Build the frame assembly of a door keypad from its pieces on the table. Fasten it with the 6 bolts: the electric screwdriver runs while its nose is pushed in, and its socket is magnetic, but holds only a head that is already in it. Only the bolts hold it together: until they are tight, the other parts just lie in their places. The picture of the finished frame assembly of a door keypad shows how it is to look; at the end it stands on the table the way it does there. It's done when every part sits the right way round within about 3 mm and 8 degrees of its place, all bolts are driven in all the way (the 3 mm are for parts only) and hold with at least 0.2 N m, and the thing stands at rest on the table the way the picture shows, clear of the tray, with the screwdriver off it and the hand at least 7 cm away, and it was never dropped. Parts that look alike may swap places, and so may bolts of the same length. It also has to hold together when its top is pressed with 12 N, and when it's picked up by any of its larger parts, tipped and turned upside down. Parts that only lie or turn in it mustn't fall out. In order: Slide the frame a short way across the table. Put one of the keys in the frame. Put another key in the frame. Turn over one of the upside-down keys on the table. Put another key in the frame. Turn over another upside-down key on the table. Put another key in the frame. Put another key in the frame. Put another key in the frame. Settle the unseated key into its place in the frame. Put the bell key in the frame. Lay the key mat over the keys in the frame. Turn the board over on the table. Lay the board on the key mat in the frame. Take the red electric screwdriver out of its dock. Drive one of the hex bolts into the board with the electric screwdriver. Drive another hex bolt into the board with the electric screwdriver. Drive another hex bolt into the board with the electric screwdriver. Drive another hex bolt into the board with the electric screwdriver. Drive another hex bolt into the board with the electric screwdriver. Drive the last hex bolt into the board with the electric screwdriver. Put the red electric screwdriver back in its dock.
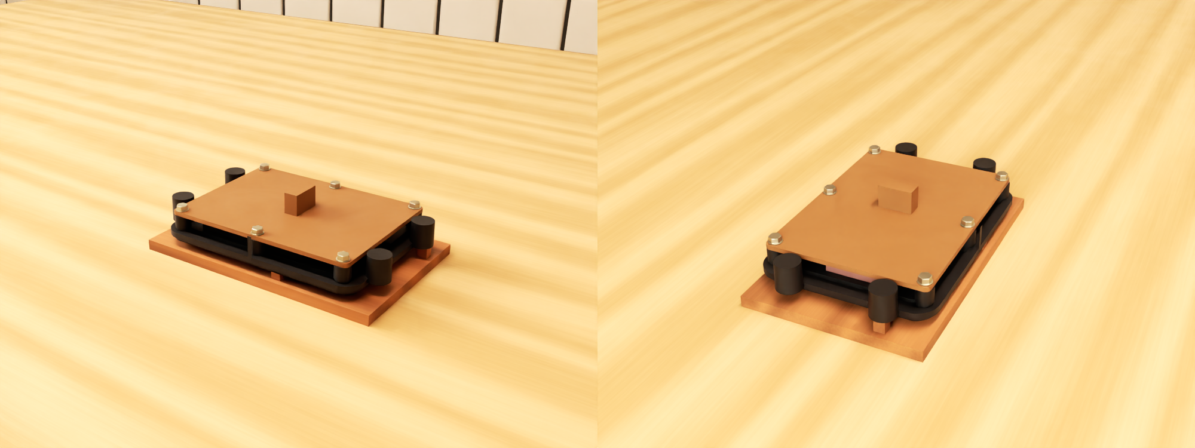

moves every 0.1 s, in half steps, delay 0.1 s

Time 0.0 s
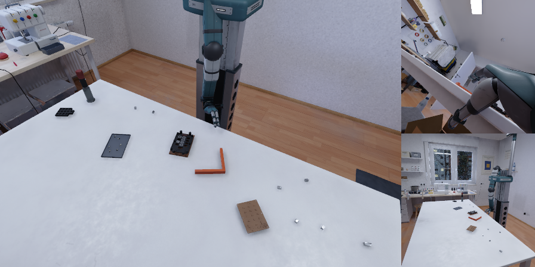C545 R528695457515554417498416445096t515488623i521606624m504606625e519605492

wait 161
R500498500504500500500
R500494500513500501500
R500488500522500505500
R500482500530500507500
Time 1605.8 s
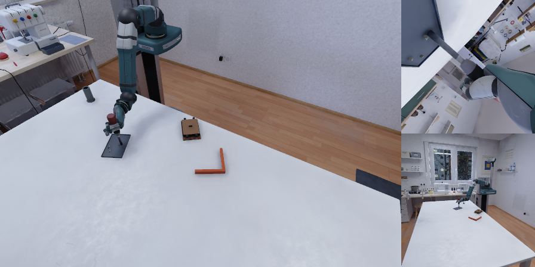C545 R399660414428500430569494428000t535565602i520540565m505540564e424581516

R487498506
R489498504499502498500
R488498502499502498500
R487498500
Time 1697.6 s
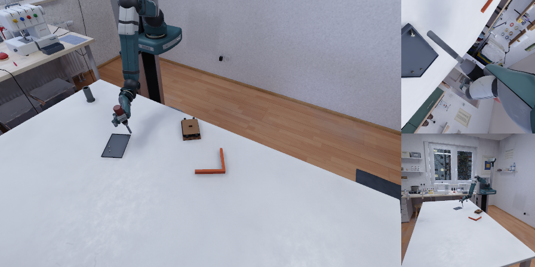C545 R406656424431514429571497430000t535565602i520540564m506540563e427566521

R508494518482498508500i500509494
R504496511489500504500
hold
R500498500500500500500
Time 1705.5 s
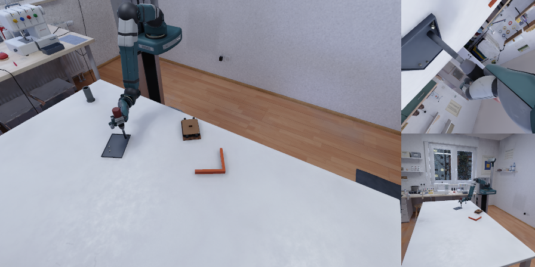C545 R401660425428501430570493428000t535565602i520540565m506540564e424577517

R501514502
R501512502i502509494
R501508502m500505496
R501502502501500502500
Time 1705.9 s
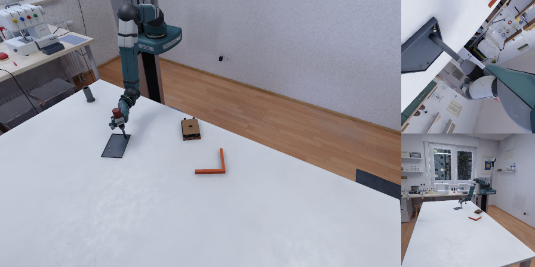C545 R401661425428502430569492428000t535565602i520540565m505540564e424578517

R500492500
R499482498
R497476497502500499500
R492484490511502494500
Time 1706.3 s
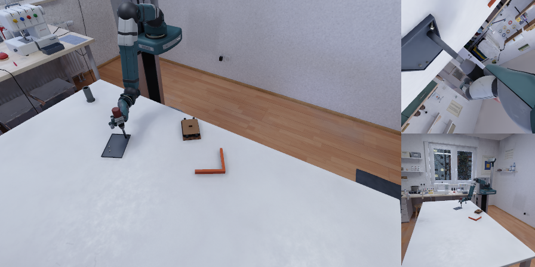C545 R401660425428502430569493428000t535565602i520540564m505540564e424576518

R487498481518502490500
R483508474524504485500
R480514473528504482500
R481518477529506479500
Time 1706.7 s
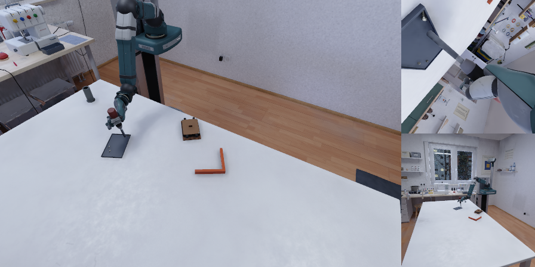C545 R398659421428515432568497427000t535565602i520540564m505540564e423571520

R482520479531506479500
R480522479531508479500
R481524481531508479500
R483526483531508479500
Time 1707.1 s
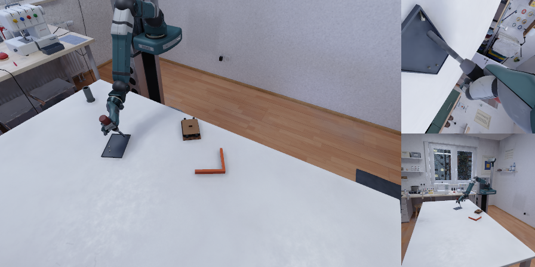C545 R393665416429539442564504424000t535565602i520540565m505540564e422570521

R484526484531508481500
R485528488529510481500
R488530489529510479500
R489530491529512481500
